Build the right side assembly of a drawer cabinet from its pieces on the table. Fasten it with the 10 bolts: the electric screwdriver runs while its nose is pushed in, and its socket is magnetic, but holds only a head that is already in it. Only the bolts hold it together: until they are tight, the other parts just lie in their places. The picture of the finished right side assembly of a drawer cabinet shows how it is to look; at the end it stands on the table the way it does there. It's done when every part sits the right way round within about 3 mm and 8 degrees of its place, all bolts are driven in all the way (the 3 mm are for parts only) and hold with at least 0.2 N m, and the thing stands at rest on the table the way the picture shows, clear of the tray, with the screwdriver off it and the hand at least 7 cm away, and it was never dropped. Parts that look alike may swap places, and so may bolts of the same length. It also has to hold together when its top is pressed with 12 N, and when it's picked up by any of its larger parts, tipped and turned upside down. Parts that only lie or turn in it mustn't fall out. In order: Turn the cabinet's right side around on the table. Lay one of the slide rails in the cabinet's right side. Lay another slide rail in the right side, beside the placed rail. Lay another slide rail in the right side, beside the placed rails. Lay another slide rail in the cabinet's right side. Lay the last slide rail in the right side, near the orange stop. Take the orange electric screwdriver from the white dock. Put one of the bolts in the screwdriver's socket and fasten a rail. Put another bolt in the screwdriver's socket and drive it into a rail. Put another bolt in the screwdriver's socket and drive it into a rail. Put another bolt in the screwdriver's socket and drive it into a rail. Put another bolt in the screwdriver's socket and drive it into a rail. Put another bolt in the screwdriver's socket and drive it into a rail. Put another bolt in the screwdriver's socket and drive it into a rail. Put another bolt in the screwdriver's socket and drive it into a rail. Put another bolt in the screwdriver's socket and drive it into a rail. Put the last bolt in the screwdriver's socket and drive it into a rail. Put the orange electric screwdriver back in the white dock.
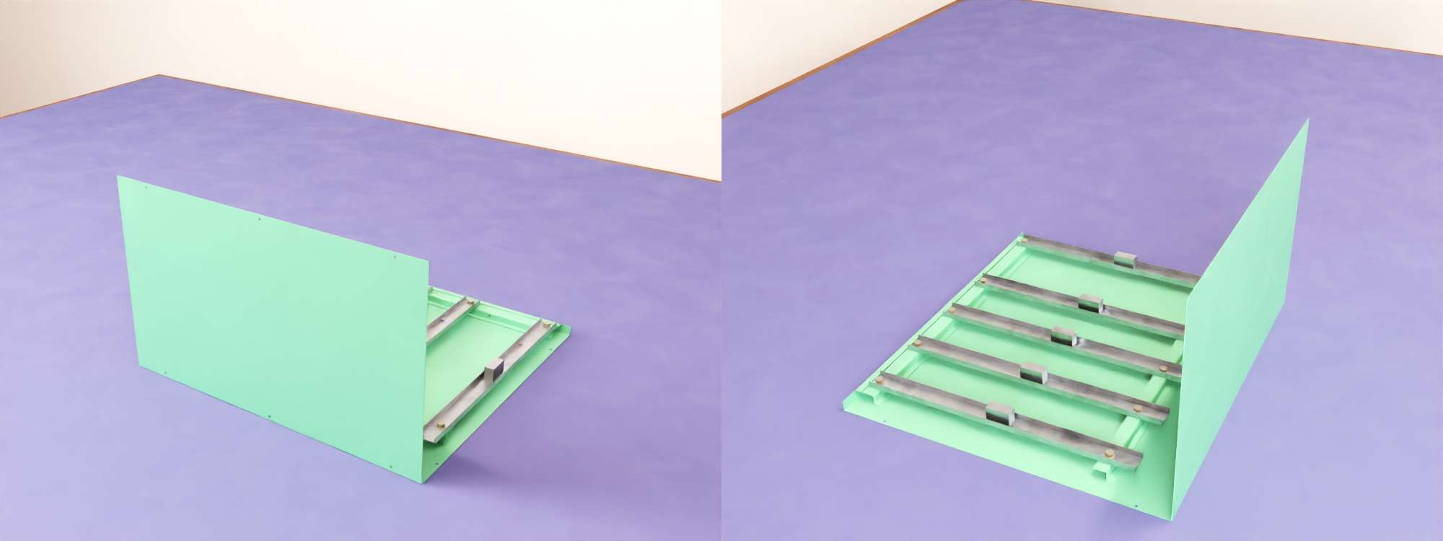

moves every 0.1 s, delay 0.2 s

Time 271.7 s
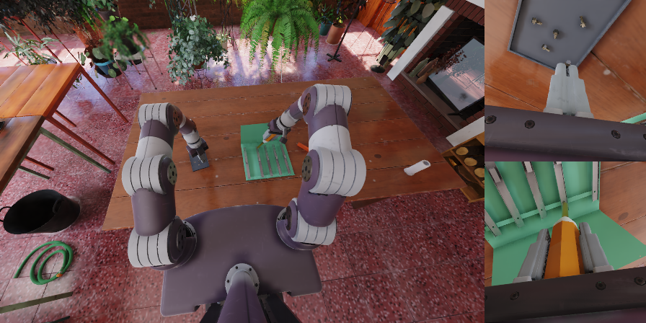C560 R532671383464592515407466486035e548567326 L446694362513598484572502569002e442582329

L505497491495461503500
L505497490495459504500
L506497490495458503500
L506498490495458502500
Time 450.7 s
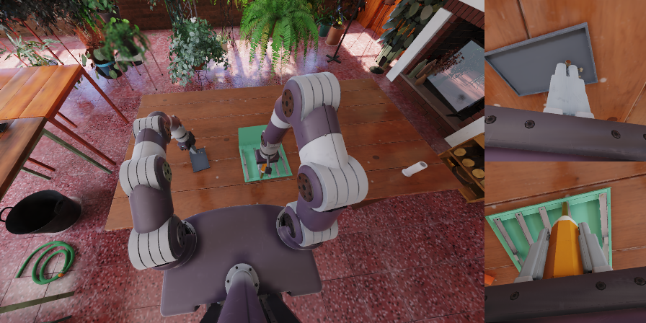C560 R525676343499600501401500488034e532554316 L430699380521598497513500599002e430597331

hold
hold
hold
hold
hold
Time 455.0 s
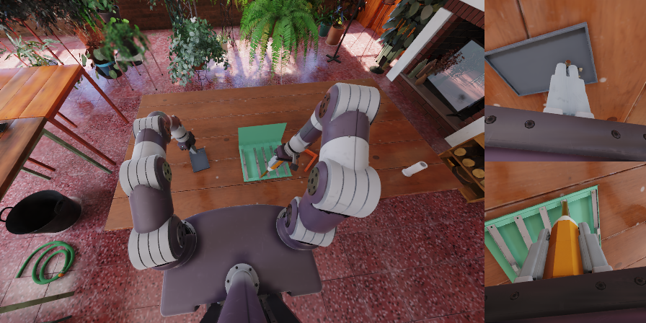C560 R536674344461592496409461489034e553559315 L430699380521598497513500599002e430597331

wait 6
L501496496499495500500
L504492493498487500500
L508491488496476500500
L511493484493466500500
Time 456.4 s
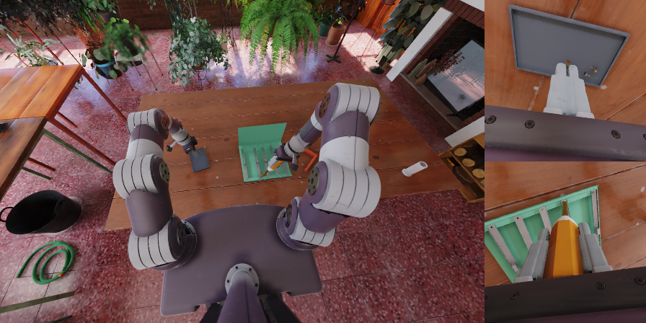C560 R536674344461592496409461489034e553559315 L436696372523597499451513586002e432588328

L515498480489457497500
L515499480489457496500
L515499480488457496500
L515499479488457496500
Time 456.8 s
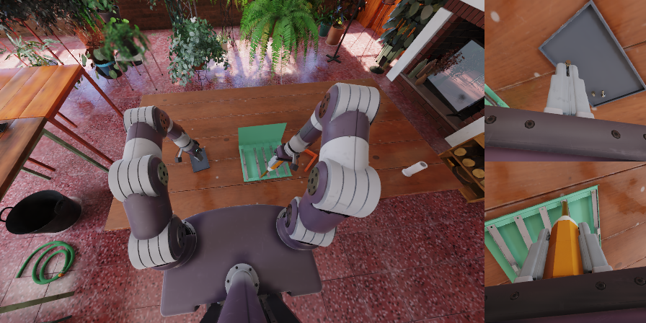C560 R536674344461592496409461489034e553559315 L442696364528596500411526537002e434583326

L516498479487457495500
L516498479487457495500
R496491499 L516499480486458495500
R490481499501500501500 L516499480486459495500
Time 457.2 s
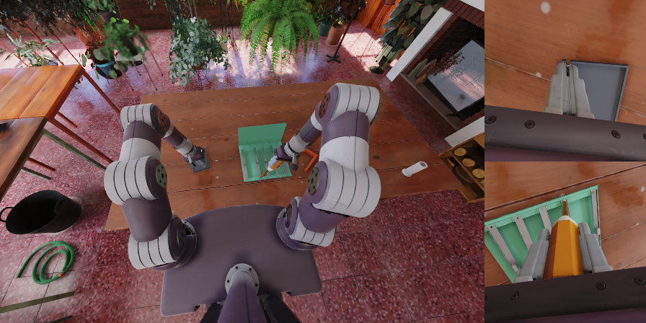C560 R536674344461592496409461489034e553559315 L450696354533594502413532463002e436579324

R476477498500500504500 L515498479485459495500e503494501
R461478498499500508500e485491494 L514497479484459495500
R452480499499500511500 L515498480484459495500
R448483498499500513500 L516497480484459495500
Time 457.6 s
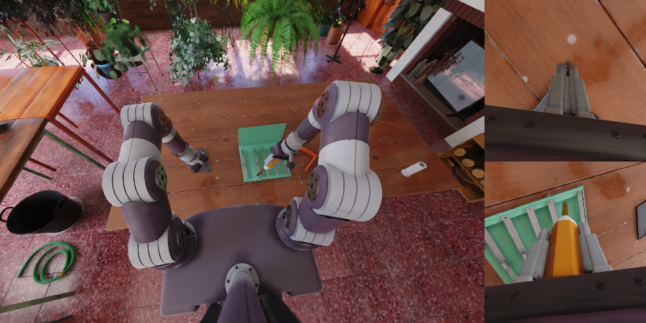C560 R524667344455589496411455490034e548555312 L457697346538592503454522414002e437577323

R447483498499500513500 L516493481485463496500
R447486498499500513500 L516494483486468496500
R452490498499500511500 L514492489490478497500
R459494498500500508500 L512490494494488498500
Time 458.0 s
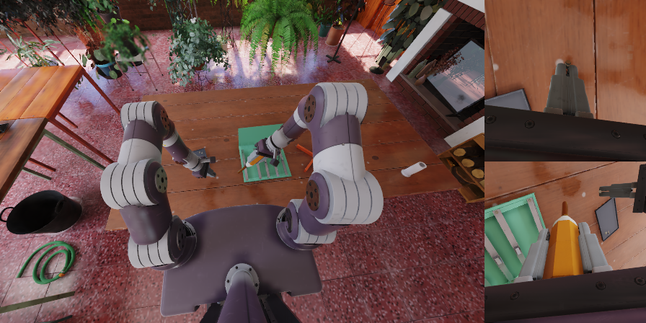C560 R504661344442581494419442490034e541556311 L463695340541591505501505400002e440575321

R471500498500500505500 L508492498498495499500
R483505497 L504496499
R492505498 L501499499500500500500
hold
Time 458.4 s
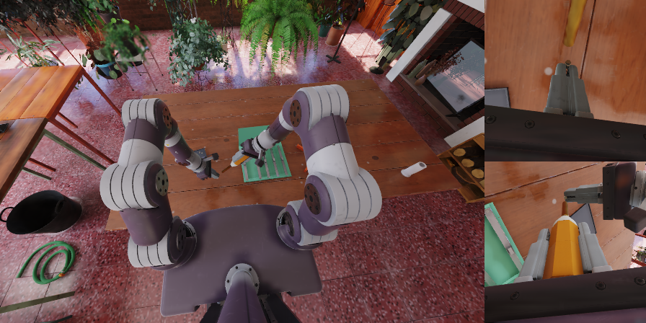C560 R491662343436577493424436491033e535558312 L466692338542591505512499401002e443572320

hold
hold
hold
hold
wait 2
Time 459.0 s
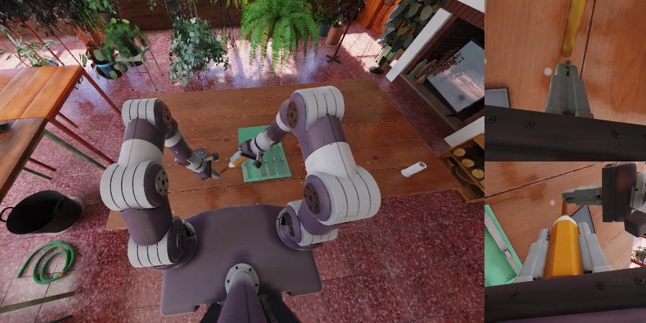C560 R491663343436577494424436491033e535559312 L466692338542591504512499401002e443572320

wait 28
R500499498
R499502495
R498503494
R498503496
R498502498 L500498499
R498502499
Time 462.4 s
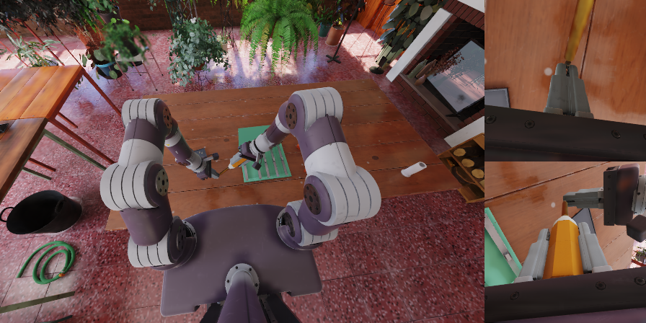C560 R490664342436577494424436491033e534559312 L466692338542591504512499401002e443572320

R498501499
R498501499
R498502498
R498502498
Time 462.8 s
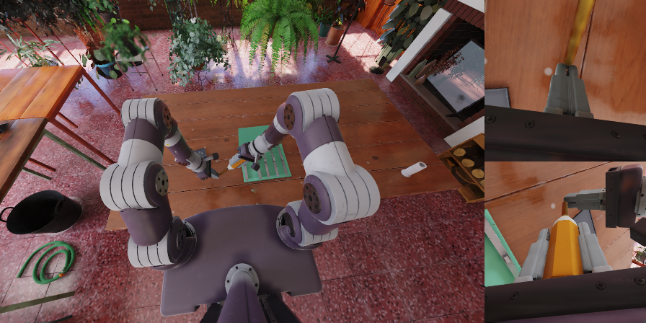C560 R489665341436577493424436491033e534560312 L466692338542591504512499401002e443572320

R498502499
R498502499
R498502499
hold
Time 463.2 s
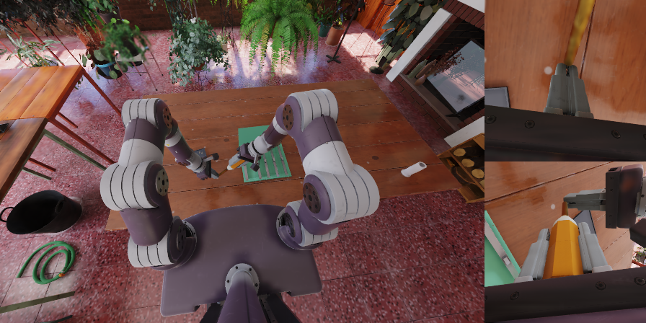C560 R488666341436576493424436491033e533561313 L466692338541591504512499401002e443572320

hold
R500499499
hold
R501498499
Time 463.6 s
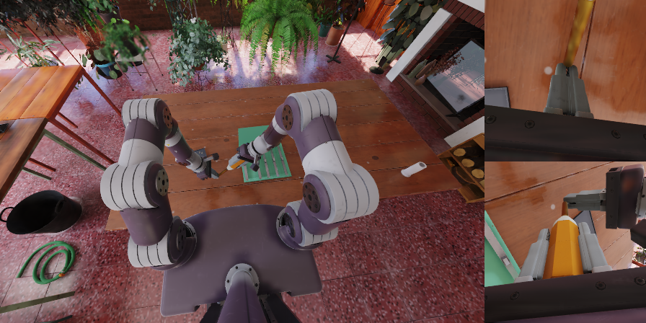C560 R488666341436576493424436491033e533561313 L466692338541591504512499401002e443572320

hold
hold
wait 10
L501499499500500500514
L501499499500500500508
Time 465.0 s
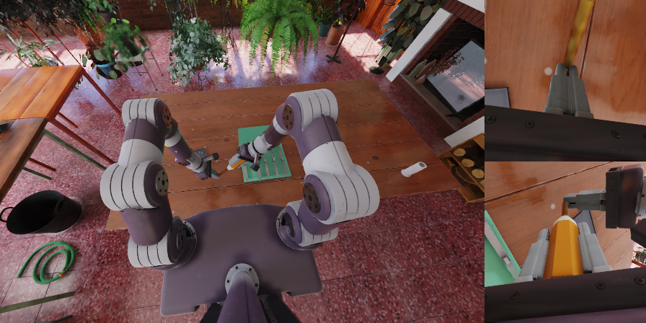C560 R489666341436576494424436491033e533561313 L466692338542591504512499401002e443572320

hold
hold
R505495500 L495503502500499500500
R515490501500500498500 L486509509499498501500
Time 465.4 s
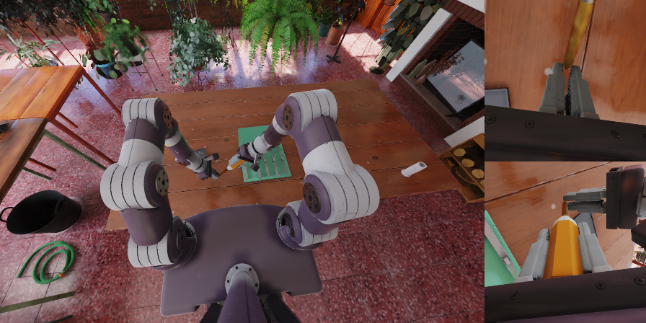C560 R488666341436577494424436491033e533561313 L466692338542591504512499401009e443572320

R528488503501500495500 L477511520498496504540
R541493503501500490500 L473507534496493508540
R550498503502501485500 L472502545496491512540
R554502504502501482500 L472499550496489515528
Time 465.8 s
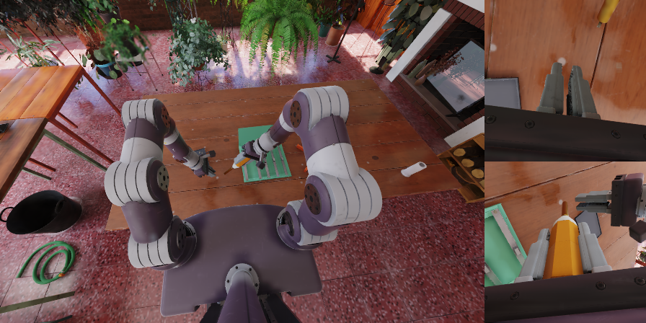C560 R500663343442581495419442490033e538556311 L458696347537593503518496402042e439575325

R554505504502500479467 L472498551496489516500
R553504504502500478500 L472498551497489516500
R552504505502500478500 L472498550498489516500
R553503505503500478500 L473497546499490514500
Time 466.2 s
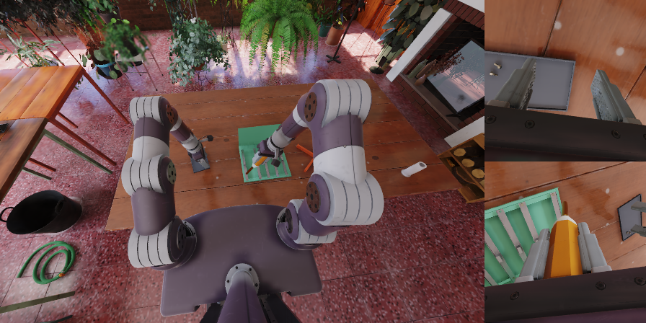C560 R522665344467594498406467489032e542551308 L446696368516599501534495406070e440580331

R552503505503500480500 L478496538499492510500
R547503504502501484500 L485496527500494507500
R536504503501500489500 L491497516501496504500
R521507501501500493500
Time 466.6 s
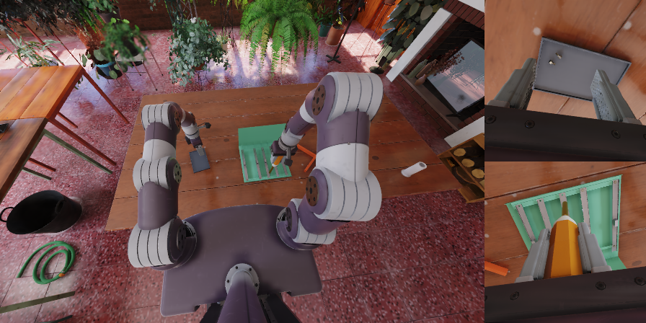C560 R545667347495600501401496489032e545550309 L436695385501600499546499411070e441589334

R510507499
R503503499 L500499499
hold
hold
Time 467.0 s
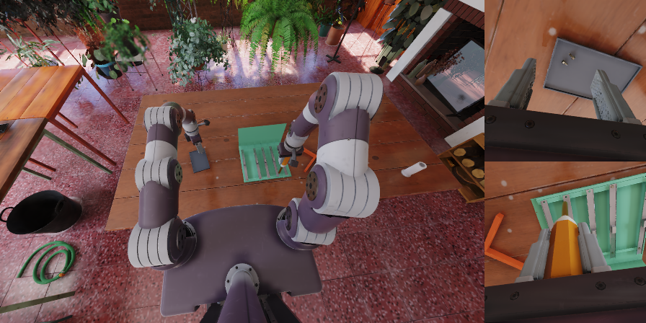C560 R549670347500600502401500489033e547552312 L435695386500600500547500412070e441590334

hold
hold
hold
hold
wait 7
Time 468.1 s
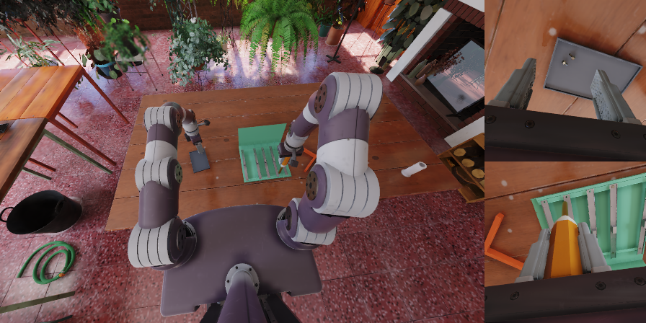C560 R549670348500600502401500489033e547552312 L435695386500600500547500412070e441590334

hold
hold
hold
hold
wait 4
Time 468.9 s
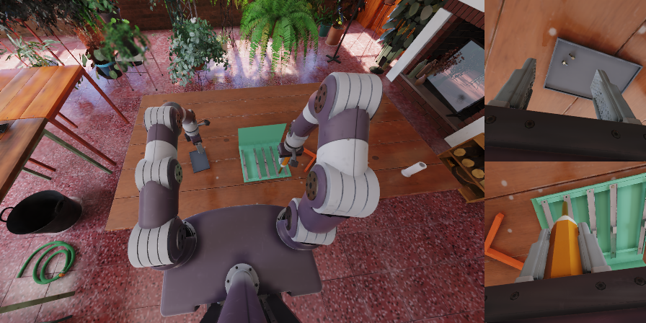C560 R549670348500600502401500489033e547552312 L435695386500600500547500412070e441590334

hold
hold
hold
hold
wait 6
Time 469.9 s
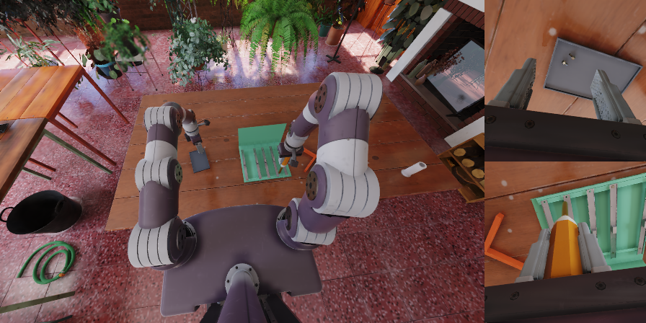C560 R549670348500600502401500489033e547552312 L435695386500600500547500412070e441590334

hold
hold
hold
hold
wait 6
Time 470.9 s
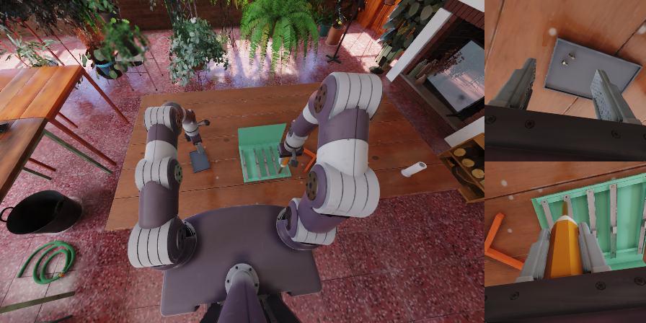C560 R549670348500600502401500489033e547552312 L435695386500600500547500412070e441590334

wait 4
R500499498 L500499499500501500500
R498501496 L500499499500508500500
R496503494 L499499498500518500500
R496505495 L497499497500528500500
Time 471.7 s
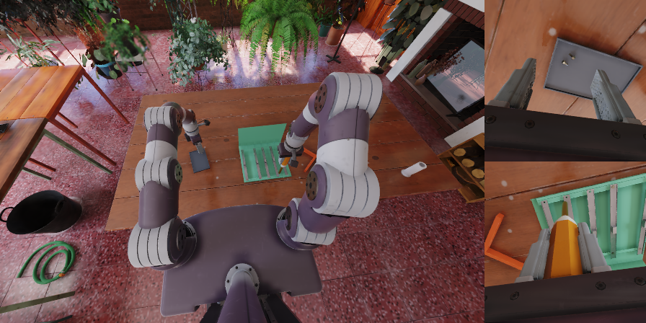C560 R549670347500600502401500489033e546552312 L435695386500600500543500410070e441591334

R498506497 L496499496500536500500
R500505499 L496499497500540500500
R500503499 L497499497500542500500
R500502499 L497499497500543500500
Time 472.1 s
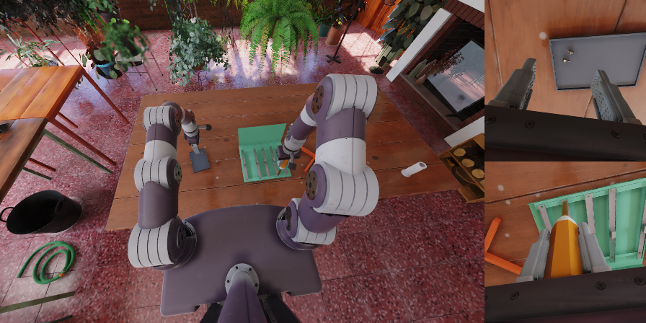C560 R548673346500600502401500489033e546553313 L434695385500600500494500400070e440590334

R500501499 L496499497500543500500
R500500499 L496499497500542500500
R499500499 L496499497500542500500
L496499497500542500500
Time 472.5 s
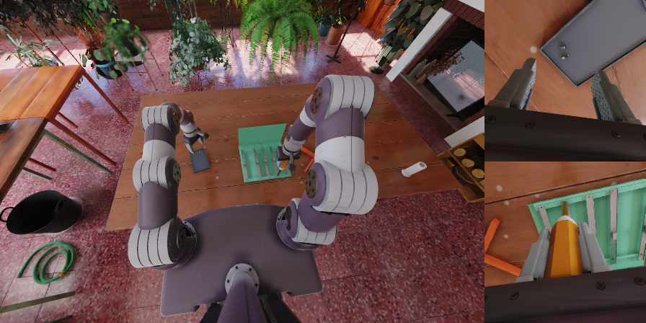C560 R548675346500600502401500489033e546554314 L433695384500600500436500423070e439589334

L496499497500542500500
R500498499 L497499497500543500500
L497499496500543500500
L496499496500542500500
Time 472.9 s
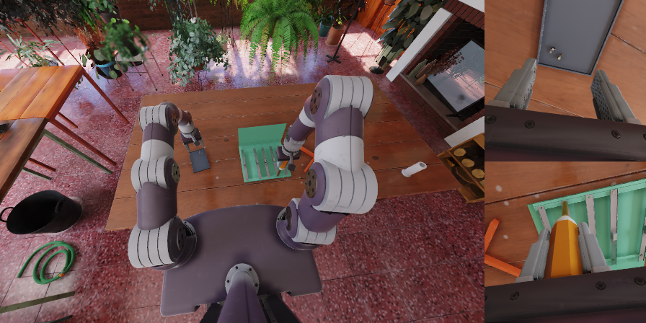C560 R548675346500600502401500489033e546555314 L431695384500600500403500475070e438589334

L496499496500542500500
L496500497500542500500
L496500497500542500500
L496499497500542500500
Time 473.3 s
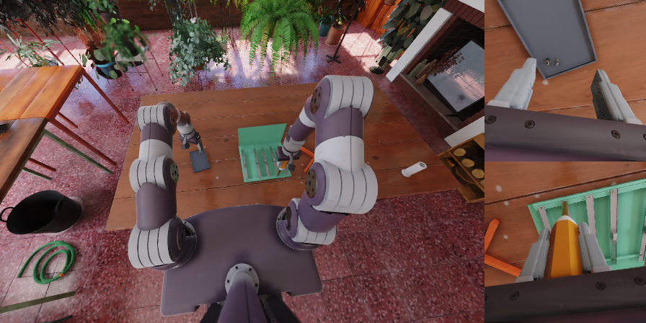C560 R548675346500600502401500489033e546555314 L430695382500600500407500537070e437588333

L497499497500540500500
L498500498500534500500
L498499498500526500500
L498499498500514500500
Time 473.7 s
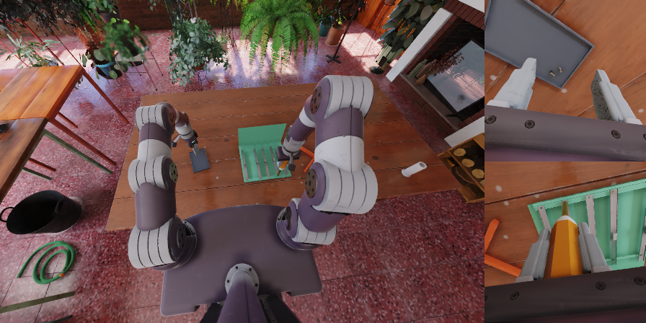C560 R548675346500600502401500489033e546555314 L428695382500600500446501584070e436588333

hold
hold
L500499499500500500500
hold
hold
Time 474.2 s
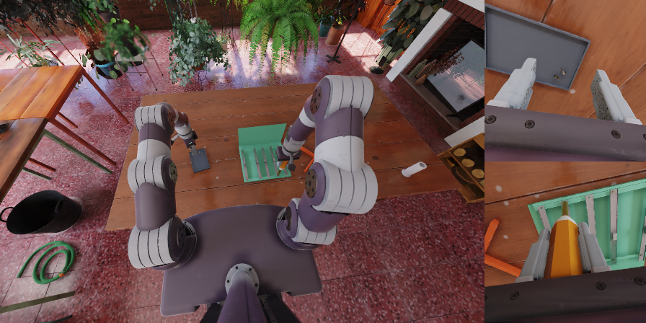C560 R548675346500600502401500489033e546555314 L428695382500600499453501588070e436588333

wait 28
R500499499
R501500499
R502501499
R501502498
R500503498
